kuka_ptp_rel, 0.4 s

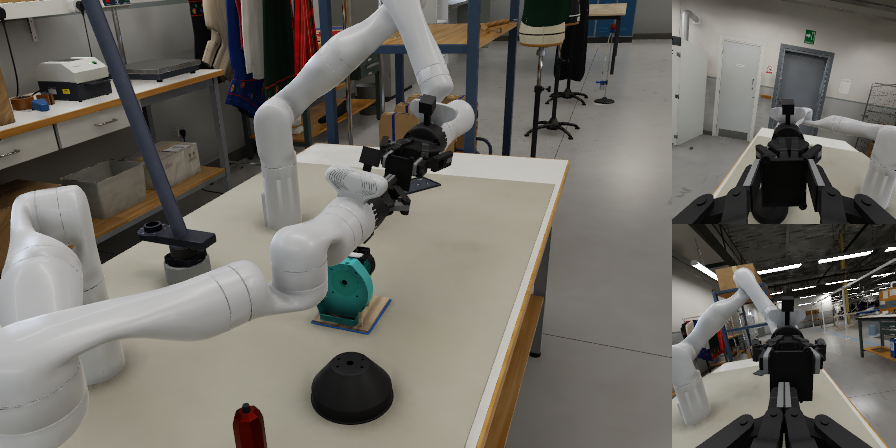R joints -43 93 -89 108 1 24 83, 492 -29 278, 0 100 1, 99 0 -17, 0. L joints -20 50 -31 107 -80 69 142, 504 18 303, 0 -100 0, -99 0 17, 46. Camera 821 -890 605, -41 82 -39, 90 42 -6

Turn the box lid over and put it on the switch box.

R: PTP_REL {A1 0.00, A2 0.01, A3 0.01, A4 -0.13, A5 0.01, A6 0.13, A7 0.00}
R: GRIP(0.5)
L: GRIP(36.4)
